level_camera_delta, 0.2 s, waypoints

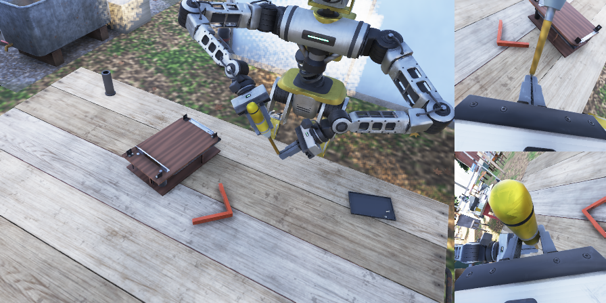R 150 662 786, 42 50 -75, -85 50 -15, 33. L 231 781 795, -73 68 -5, -7 0 100, 2. Base. Camera 921, 4 70 71, 100 -6 0

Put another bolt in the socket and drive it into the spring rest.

R501502501500500500490 L494491501500500502498 B500500500
